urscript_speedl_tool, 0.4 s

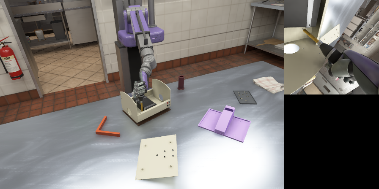R -94 523 837, -85 22 -48, 53 26 -81, 0, tips 37 65 102, 19 31 75, 6 29 74, -8 26 68, -21 28 64. Base. Camera 711, -3 53 84, 100 6 0

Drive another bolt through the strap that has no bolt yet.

speedl(in_tool([0.020, 0.006, -0.013, 0.00, 0.00, 0.00]), a=5)
rq_move(255)
set_thumb([0.000, 0.000, 0.000])
set_index([0.000, 0.000, 0.000])
set_middle([0.000, 0.000, 0.000])
set_ring([-0.004, 0.000, 0.000])
set_little([0.000, 0.000, 0.000])
set_base([0.000, 0.000, 0.000])
